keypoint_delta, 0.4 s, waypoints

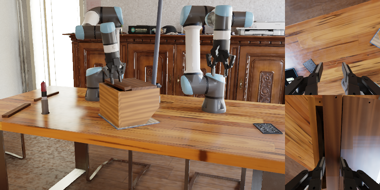R -142 259 1548, 14 99 7, 88 -15 46, 36. L 360 189 1345, 0 100 0, -82 0 57, 49. Camera 491, 0 22 98, 100 0 0

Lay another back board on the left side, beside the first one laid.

R501505501506499503493501496
